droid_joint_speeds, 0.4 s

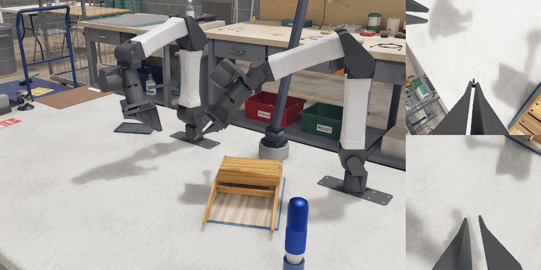R joints -7 -4 110 71 65 27, 293 -238 136, 9 42 -90, 54 74 40, 15. L joints 59 2 109 27 98 84, 274 -88 148, 47 -49 -74, -30 69 -65, 6. Camera 1151 657 618, -71 -59 -38, -64 77 -2

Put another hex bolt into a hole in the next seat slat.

[-0.54, -0.03, 0.14, -0.10, 0.27, -1.16, 0.83, -0.13, 0.28, -0.46, 0.89, -0.14, 0.31, 0.97]
